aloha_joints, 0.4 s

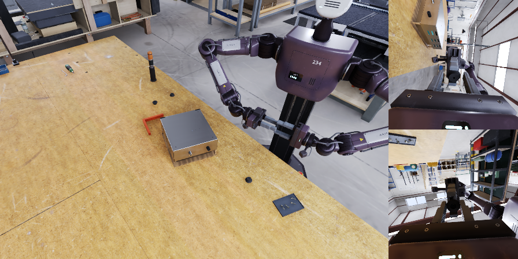R joints 75 66 -118 122 14 36 58, 356 -8 984, 0 100 0, -100 0 1, 32. L joints 77 65 -119 122 14 35 148, 358 6 984, 0 -100 -1, 0 -1 100, 48. Torso joints 704. Base. Camera 1230 158 1748, -58 -42 -70, -59 81 0
[1.340, 1.138, -2.080, 2.130, 0.246, 0.609, 2.587, 0.44, 1.315, 1.146, -2.053, 2.128, 0.238, 0.620, 1.010, 0.29, 0.704, 0.000, 0.000, 0.000]

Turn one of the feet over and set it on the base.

[1.346, 1.170, -2.080, 2.131, 0.233, 0.639, 2.583, 0.44, 1.337, 1.181, -2.055, 2.140, 0.204, 0.632, 1.006, 0.25, 0.704, 0.000, 0.000, 0.000]
